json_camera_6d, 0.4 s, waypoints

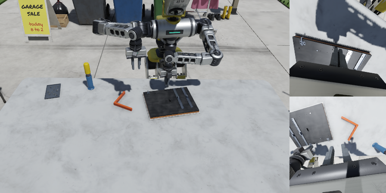R -51 -173 1275, -1 75 66, -98 12 -15, 24. L 148 -86 1470, 0 75 66, 98 -14 16, 2. Base. Camera 978, 0 -75 -66
{"right": {"position": [-0.051, -0.173, 1.275], "rotation": [0.193, 0.652, -0.733, -0.981, 0.120, -0.152], "gripper": 0.024}, "left": {"position": [0.148, -0.086, 1.470], "rotation": [-0.215, -0.642, 0.736, 0.977, -0.140, 0.164], "gripper": 0.002}, "base": [0.000, 0.000, 0.000]}

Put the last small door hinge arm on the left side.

{"right": {"position": [-0.050, -0.173, 1.275], "rotation": [0.191, 0.650, -0.735, -0.981, 0.116, -0.153], "gripper": 0.024}, "left": {"position": [0.137, -0.068, 1.484], "rotation": [-0.191, -0.640, 0.745, 0.982, -0.121, 0.147], "gripper": 0.000}, "base": [0.000, 0.000, 0.000]}
